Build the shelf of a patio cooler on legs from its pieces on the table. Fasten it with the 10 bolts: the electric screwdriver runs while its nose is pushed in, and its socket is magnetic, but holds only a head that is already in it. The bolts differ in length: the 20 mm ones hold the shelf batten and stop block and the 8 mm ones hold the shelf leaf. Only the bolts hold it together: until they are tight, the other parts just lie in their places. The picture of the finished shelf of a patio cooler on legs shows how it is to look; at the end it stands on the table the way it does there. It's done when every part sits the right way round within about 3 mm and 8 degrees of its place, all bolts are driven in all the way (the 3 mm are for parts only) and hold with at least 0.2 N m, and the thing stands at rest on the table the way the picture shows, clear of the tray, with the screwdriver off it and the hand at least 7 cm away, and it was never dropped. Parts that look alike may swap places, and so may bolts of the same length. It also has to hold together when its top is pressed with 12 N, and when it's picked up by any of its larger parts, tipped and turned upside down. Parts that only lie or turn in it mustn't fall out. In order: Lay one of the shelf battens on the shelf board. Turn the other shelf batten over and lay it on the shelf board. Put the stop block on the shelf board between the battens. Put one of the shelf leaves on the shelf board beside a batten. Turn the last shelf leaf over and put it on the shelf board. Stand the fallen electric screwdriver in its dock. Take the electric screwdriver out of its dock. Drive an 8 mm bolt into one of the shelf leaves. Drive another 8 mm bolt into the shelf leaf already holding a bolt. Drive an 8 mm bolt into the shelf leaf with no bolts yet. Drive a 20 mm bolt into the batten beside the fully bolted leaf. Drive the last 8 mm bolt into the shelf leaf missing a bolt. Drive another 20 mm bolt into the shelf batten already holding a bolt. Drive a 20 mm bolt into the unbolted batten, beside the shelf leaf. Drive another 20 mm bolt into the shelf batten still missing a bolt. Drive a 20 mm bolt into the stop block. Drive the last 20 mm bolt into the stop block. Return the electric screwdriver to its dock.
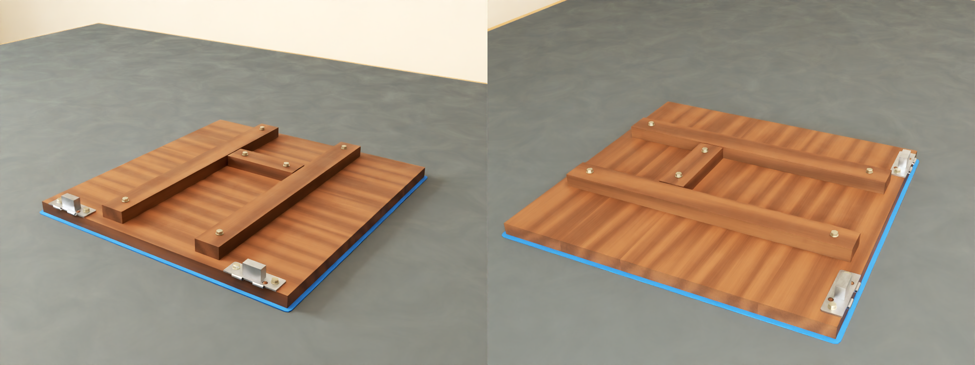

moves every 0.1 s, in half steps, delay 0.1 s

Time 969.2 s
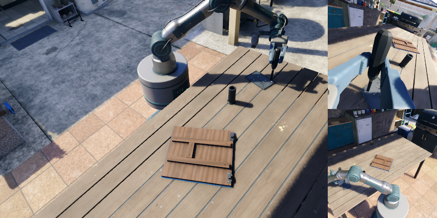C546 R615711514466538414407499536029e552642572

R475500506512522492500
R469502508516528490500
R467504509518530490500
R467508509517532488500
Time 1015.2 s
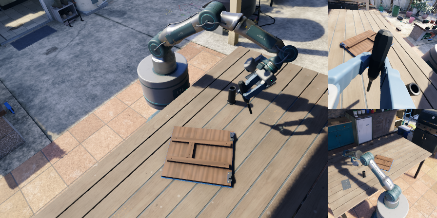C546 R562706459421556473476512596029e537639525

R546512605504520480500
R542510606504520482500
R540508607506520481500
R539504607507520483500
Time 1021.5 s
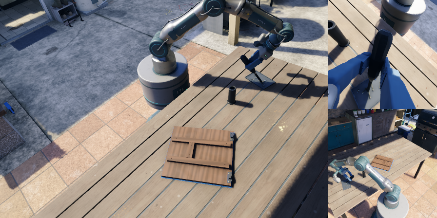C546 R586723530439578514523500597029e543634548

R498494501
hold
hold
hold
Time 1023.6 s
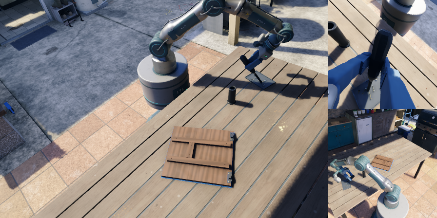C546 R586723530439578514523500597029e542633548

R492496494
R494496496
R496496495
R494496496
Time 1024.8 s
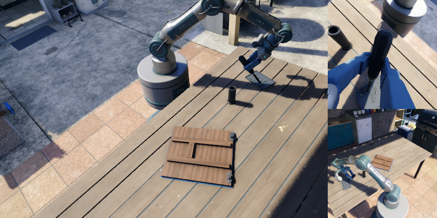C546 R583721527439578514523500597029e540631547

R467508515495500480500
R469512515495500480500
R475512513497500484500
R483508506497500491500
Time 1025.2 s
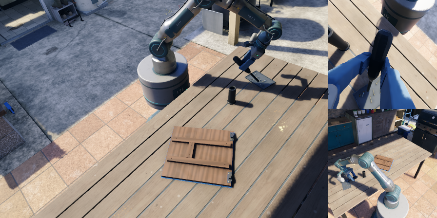C546 R578723530449585512523500597029e532621550

hold
hold
hold
hold
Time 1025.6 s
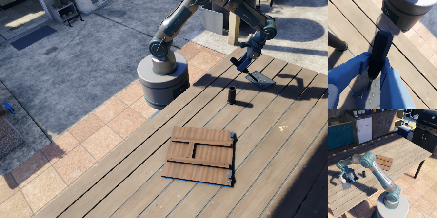C546 R576725531453587511523501597029e529619551

hold
hold
hold
R498496501
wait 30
R496500499500500494500
R490508497498500488500
R484516495495500480500
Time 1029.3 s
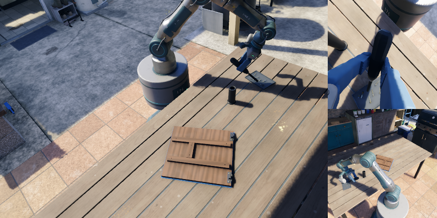C546 R575726531455589511523500597029e528618551

R480524496493500473500
R479532494492502469500
R482534491493502467500
R486532490493500468500
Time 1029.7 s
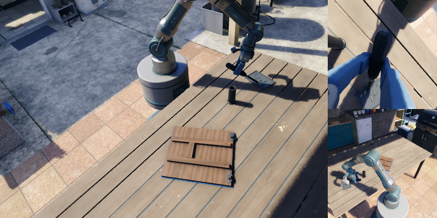C546 R572732530472596507524500597029e520612552

R489526493492500471500
R492520496493500479500
R499516496495500487500
R501510497
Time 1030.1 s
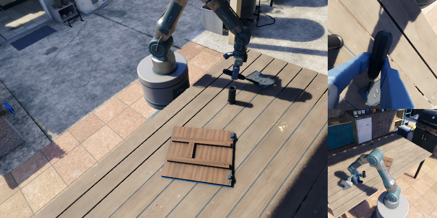C546 R570739528490599502524500597029e513608553

hold
hold
hold
hold
hold
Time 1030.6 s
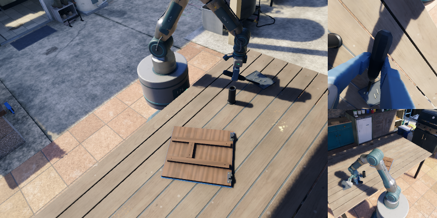C546 R571740528491600502524500597029e514608553

hold
R498498501
R498500501
R498500501
R497500499
R497500499
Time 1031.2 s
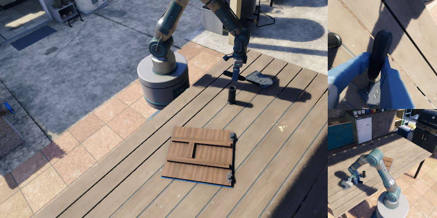C546 R571741528492600502524500597029e514608553

R498496501500500500500
hold
hold
hold
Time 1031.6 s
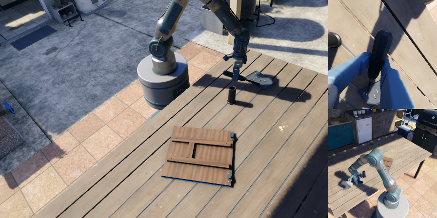C546 R571741528492600502524500597029e514608553

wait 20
R499496498
R505496496
R509496497
R514496497
R514496497
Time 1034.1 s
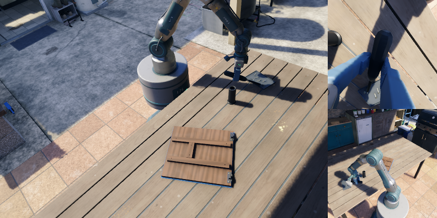C546 R573741528492600502524500597029e515609552

R513496495
R513496494
R513496495
R513496495
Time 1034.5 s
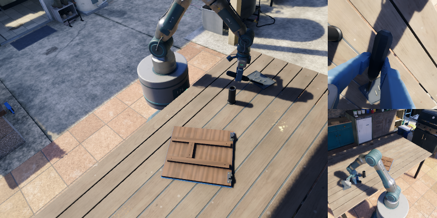C546 R576741527492600502524500597029e517610552

R511496496
R512498498
R511498502
R513496506
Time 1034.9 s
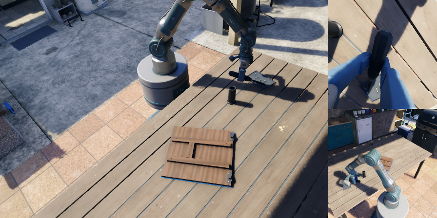C546 R579741526492600502524500597029e519612551

R510496509
R510496511
R510496511
R511496509
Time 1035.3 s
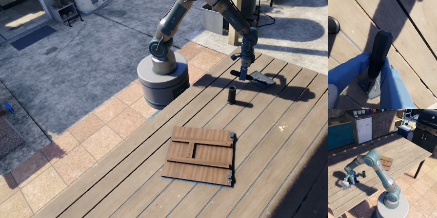C546 R582741528492600502524500597029e520612552

R511496507
R510496505
R509496508
R509496508
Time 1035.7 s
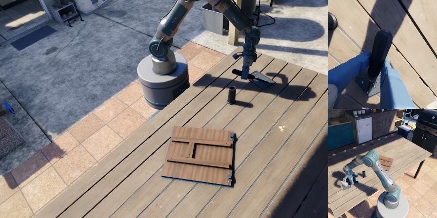C546 R584741530492600502524500597029e522613552

R509498508
R511498507
R509496508
R508496504
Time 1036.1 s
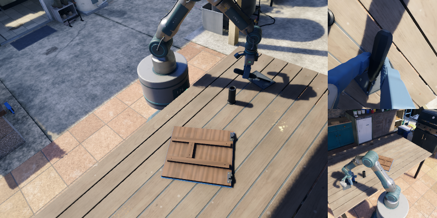C546 R587741531492600502524500597029e523614553

R504498501
hold
hold
R500496500
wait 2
R500498500
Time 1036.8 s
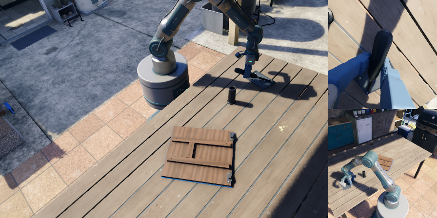C546 R588741532492600502524500597029e524615553

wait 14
R499498498494496502500
R499498498483492506500
R499500498473488507500
R499500496469486508500
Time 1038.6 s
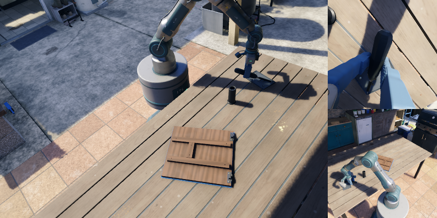C546 R588741531491599496522506597029e525615555

R499500496469486508500
R498498494469486508500
R498498494469484508500
R498498494469484508500
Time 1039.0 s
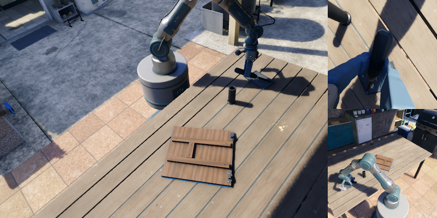C546 R587742530486595473513529595029e527616561

R499498496469484508500
R501496496469486508500
R499496496475488506500
hold
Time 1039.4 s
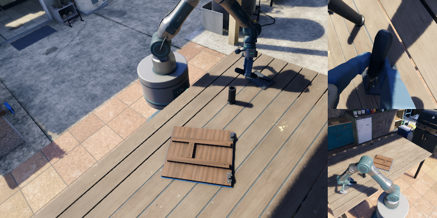C546 R587742529485586451501550587029e531618567

hold
hold
hold
hold
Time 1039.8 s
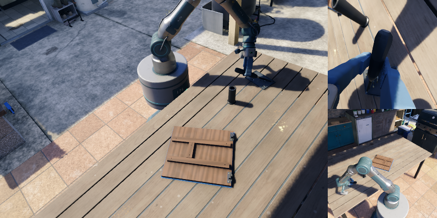C546 R587742529485583446498554584029e532619568

hold
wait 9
R500496500506502500500
R501496502520506495500
R501496504529510492500
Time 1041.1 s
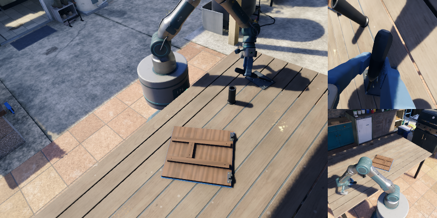C546 R587742529484584447499553585029e532619568

R502496506533514491500
R504496505535516490500
R504496505535514490500
R501494504535514490500
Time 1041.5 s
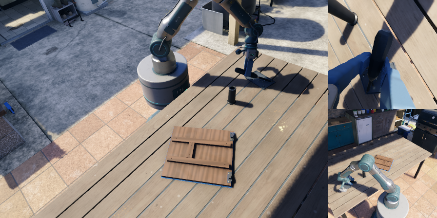C546 R588742530486594469509532594029e528616562

R501494504535516492500
R503494503535516490500
R503494503533516491500
R503494503533514493500
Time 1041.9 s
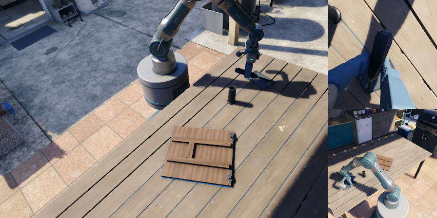C546 R588741531490599495520507598029e525615555

R503494503535514492500
R503494503535516490500
R503492503535516492500
R503492503535516492500
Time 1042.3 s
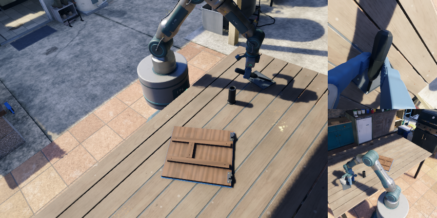C546 R589740532497598520530481594029e524616548

R503492501535516492500
R502492499533516493500
R503492501533516493500
R503492501527514493500
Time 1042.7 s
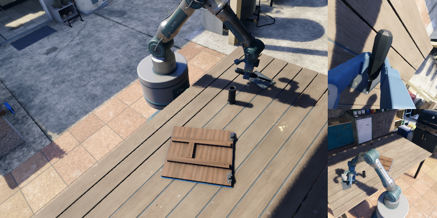C546 R590739533506590544537457582029e523618540

R502494499516508497500
hold
R502496499500502500500
hold
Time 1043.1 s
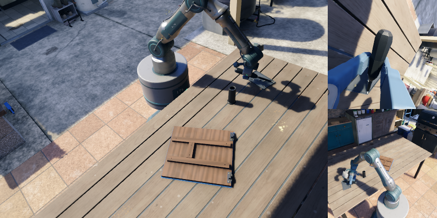C546 R590738533512583555540446574029e523620536

hold
hold
hold
hold
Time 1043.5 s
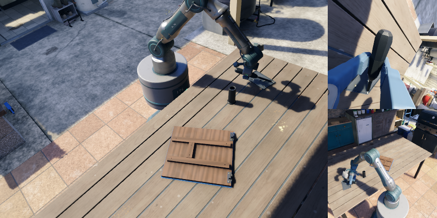C546 R590738533512583555540446574029e523620536

hold
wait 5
R499498498498500501500
R499500498486494503500
R497502497473490507500
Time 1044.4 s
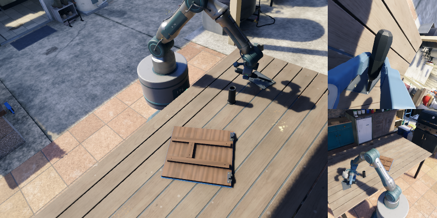C546 R590738533511584554540447574029e523620536

R497504499465486510500
R497504499465486508500
R497504499465486508500
R497502497465484510500
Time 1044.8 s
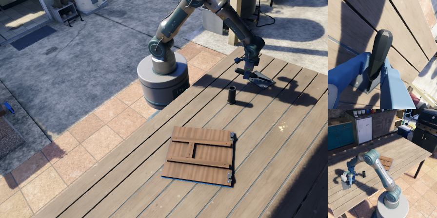C546 R589740533502594533535469588029e523617543

R498502494465484510500
R498502494467484509500
R497502497467484509500
R497502497465484510500
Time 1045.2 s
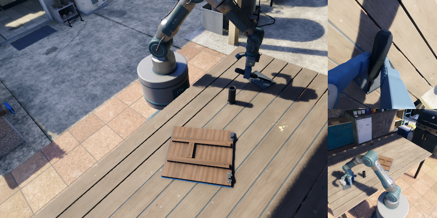C546 R589741532494599508527494596029e524615550

R497502497465484510500
R498502494465484510500
R498500494466482512500
R498500494466482512500
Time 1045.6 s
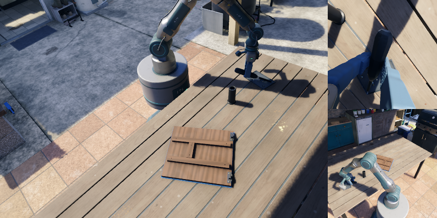C546 R588742531488598482517520597029e526615558

R498500494467484509500
R498498494467484509500
R497498492466482512500
R500498494467484509500
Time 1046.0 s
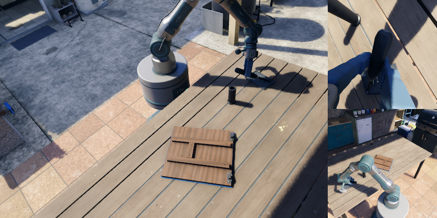C546 R587742529485589457505544590029e530617564

R501498497480488505500
hold
hold
hold
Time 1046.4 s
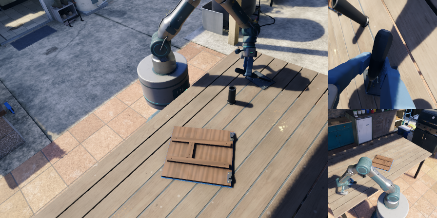C546 R587742528485583446498554584029e533619568

hold
hold
hold
hold
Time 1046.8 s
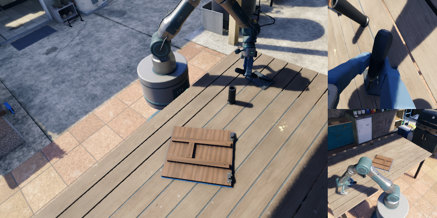C546 R587742528485583446498554584029e532619568

hold
hold
hold
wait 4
R501496502510504499500
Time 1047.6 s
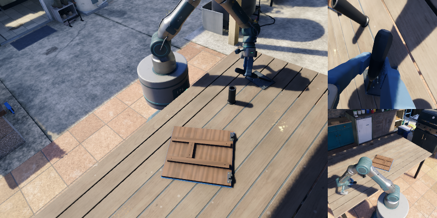C546 R587742529485583446498554584029e532619568

R499496504523508494500
R501496504531512492500
R501496504533514491500
R502496506535514492500
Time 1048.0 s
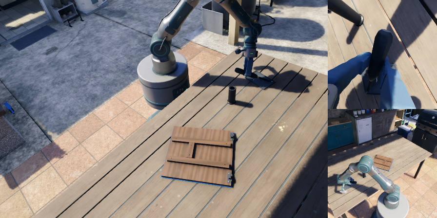C546 R587742529485590459504542591029e530617565

R502494506535514490500
R502494506535516490500
R501494504535516492500
R501494504535514492500
